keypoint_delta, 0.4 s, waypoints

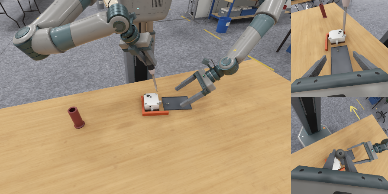R 25 368 624, 44 83 35, 86 -28 -42, 32. L 183 534 572, -73 69 -4, -6 0 100, 112. Base. Camera 589, 0 69 73, 100 0 0

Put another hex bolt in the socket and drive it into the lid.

R499506500509498496492504504 L500500501499500499501499499 B500500500
